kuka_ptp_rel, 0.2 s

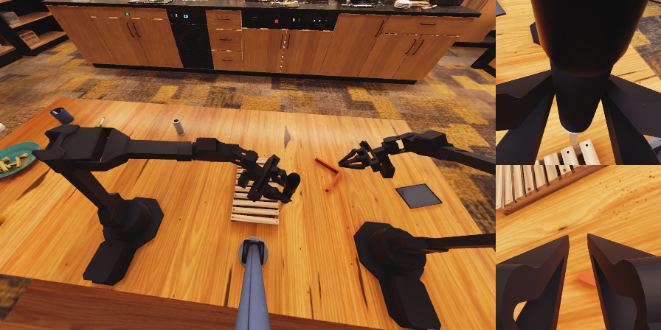R joints 1 -8 129 53 74 85, 324 -311 148, -6 77 -64, 94 -17 -30, 14. L joints 70 13 95 70 38 93, 136 -88 219, -31 -84 -45, -93 36 -1, 29. Camera -87 8 659, 58 6 -81, 11 -99 0

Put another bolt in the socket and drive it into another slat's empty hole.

R: PTP_REL {A1 -5.09, A2 -1.71, A3 -1.10, A4 -8.43, A5 -1.29, A6 8.67}
L: PTP_REL {A1 -0.38, A2 0.54, A3 1.58, A4 3.11, A5 -0.38, A6 -3.46}
L: GRIP(24.6)
